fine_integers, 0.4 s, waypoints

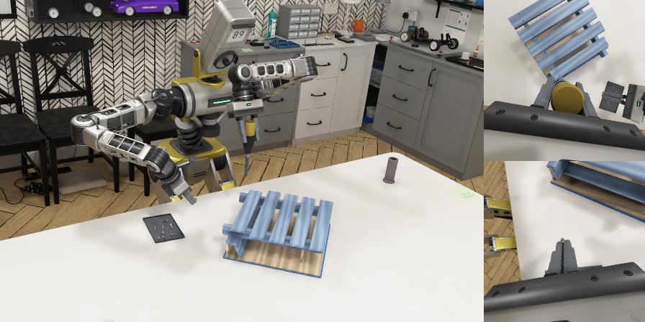R 373 -275 93, 2 59 -81, 99 -12 -6, 2. L 404 -83 284, 42 -3 -91, -8 -100 -1, 36. Base. Camera 1645 -1066 944, -72 55 -42, 58 81 7
37257,-27514,9277,-19803,-17155,-5859,186,40371,-8273,28436,30557,-1209,6734,3625,0,0,0

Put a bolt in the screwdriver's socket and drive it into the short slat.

36573,-21910,12662,-15988,-14728,-9544,0,40342,-8275,28527,30528,-1323,6745,2628,-3,6,1
